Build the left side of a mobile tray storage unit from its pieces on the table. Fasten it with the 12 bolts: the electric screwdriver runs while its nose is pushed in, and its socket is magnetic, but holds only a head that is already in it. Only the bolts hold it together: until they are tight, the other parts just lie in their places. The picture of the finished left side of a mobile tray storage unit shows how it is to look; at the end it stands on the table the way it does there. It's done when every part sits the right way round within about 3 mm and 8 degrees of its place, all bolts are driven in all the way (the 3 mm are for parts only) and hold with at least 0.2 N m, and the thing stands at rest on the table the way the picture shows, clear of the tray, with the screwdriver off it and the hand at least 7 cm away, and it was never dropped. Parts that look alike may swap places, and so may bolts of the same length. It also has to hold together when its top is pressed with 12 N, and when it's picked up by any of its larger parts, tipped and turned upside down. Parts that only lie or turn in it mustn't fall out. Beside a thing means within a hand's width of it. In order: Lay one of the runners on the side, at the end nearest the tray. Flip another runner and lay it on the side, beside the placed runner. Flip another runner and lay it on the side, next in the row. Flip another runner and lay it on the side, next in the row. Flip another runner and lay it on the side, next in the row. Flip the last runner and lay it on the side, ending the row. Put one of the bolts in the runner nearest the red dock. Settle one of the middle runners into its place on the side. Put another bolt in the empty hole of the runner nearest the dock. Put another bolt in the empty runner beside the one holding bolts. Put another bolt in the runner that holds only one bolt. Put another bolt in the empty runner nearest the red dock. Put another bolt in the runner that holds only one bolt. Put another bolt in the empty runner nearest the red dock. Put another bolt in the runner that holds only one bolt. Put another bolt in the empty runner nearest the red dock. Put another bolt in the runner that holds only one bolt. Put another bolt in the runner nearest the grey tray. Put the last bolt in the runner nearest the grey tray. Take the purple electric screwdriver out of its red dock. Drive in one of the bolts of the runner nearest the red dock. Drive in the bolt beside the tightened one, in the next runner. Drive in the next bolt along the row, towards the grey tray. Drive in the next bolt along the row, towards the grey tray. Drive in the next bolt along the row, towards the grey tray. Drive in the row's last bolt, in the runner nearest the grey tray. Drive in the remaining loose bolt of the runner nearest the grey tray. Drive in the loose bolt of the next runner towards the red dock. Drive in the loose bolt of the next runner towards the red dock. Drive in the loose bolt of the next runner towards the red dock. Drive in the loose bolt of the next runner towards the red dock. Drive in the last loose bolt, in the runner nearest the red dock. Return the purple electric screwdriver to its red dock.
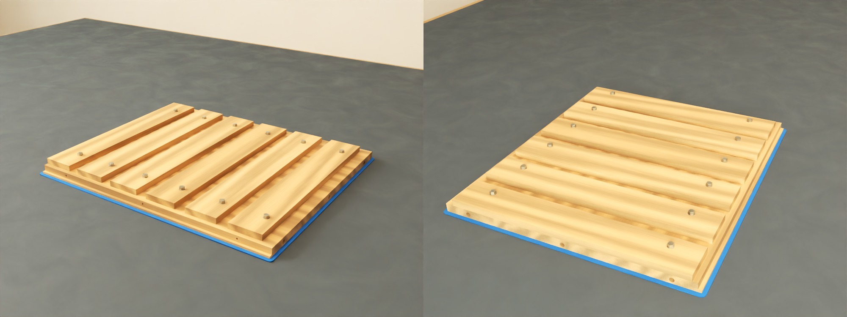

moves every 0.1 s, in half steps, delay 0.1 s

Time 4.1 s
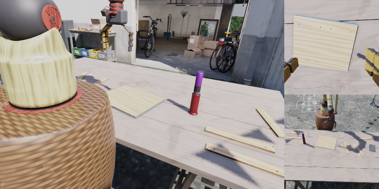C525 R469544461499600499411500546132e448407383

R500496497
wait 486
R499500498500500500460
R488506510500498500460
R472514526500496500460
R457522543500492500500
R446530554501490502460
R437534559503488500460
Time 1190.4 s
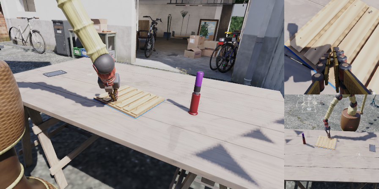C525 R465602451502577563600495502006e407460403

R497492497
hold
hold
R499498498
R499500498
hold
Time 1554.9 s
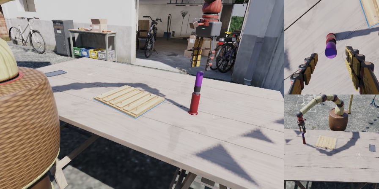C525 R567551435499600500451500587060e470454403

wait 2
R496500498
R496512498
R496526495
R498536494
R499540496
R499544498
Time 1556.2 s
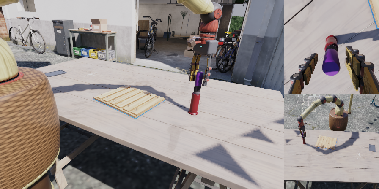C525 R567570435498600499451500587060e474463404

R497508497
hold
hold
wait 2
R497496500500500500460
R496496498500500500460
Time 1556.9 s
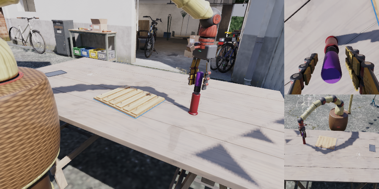C525 R567574434499600500451500587060e474465404

R496496498502500499460
hold
hold
R497496500500500500460
R497496500500500500460
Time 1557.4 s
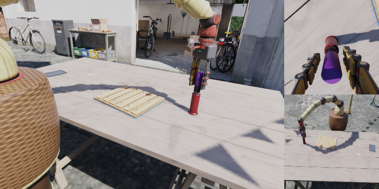C525 R567574434499600500451499587045e474464403

R497496500500500500464
hold
hold
hold
hold
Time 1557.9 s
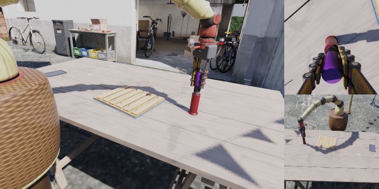C525 R567574434499600500451499587030e474464403

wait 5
R496486498
R496470498
R496448498
R497434497
R499424496
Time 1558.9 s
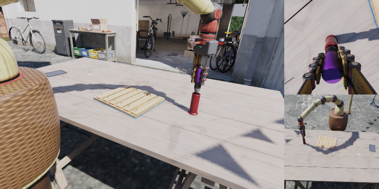C525 R567568434499600500451499587030e473462403

R500416497
R502406499
R499404498
R485406507
R467414522
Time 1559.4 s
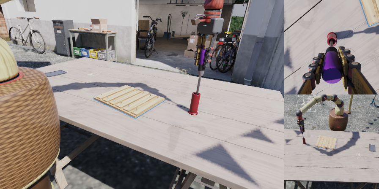C525 R567548434499600500451499587030e470453402

R443438541
R426468558498498501500
R420500563498494501500
R427522562500486500500
R437538552501480502500
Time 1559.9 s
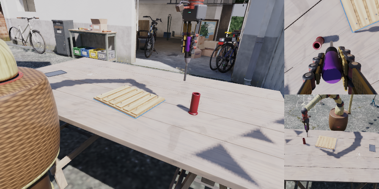C525 R551537447499600499448500586030e459440406

R446550542501476502500
R449558536501472502500
R450562533500470500500
R448558535500472500500
R448552535500476500500
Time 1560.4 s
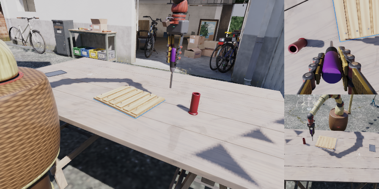C525 R539552458499600499431500573030e454440412

R454544532500482500500
R462536526500488500500
R471526521
R477520516503498500500
R483512511
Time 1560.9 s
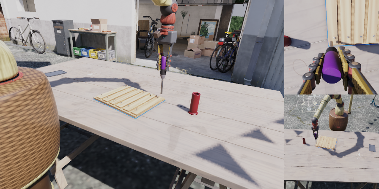C525 R529564466499600499421500562030e451442417

R490502503
hold
hold
hold
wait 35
R491498492
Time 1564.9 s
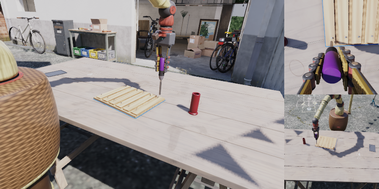C525 R527566467499600500421499562030e451443418

R482504484
R483510483
R490512490
R495518497
R497520500
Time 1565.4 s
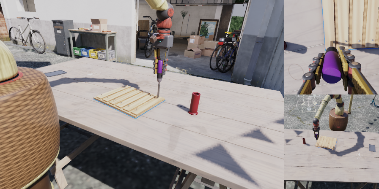C525 R524569465499600500421499562030e450442417

R497520500
R497516500499500498500
R496512498
R497510497
R496508495
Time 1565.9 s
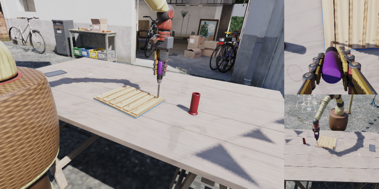C525 R525570465498600499421499562030e451444418

hold
R495506497
hold
hold
hold
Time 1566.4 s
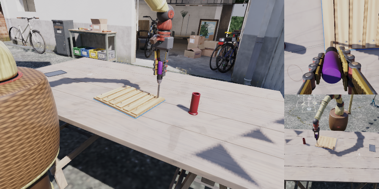C525 R525571465498600499421499562030e451444418

hold
hold
hold
hold
hold
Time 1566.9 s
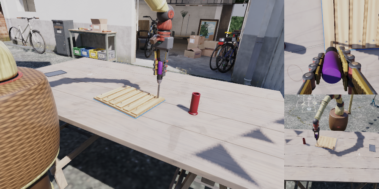C525 R525571465498600499421499562030e451444418

hold
hold
hold
R497506497
hold
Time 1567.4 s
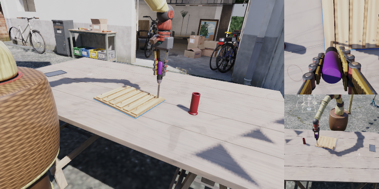C525 R525571465498600499421499562030e451444418

hold
hold
hold
R496506498
hold
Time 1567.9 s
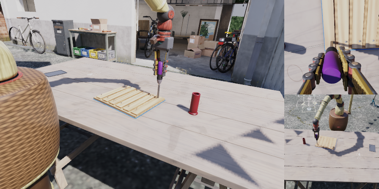C525 R525571465498600499421499562030e451444418

hold
hold
R496506495
hold
hold
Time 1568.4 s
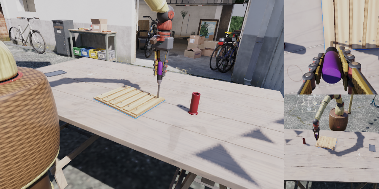C525 R525571465498600500421499562030e451444418

R496506498
hold
hold
hold
hold
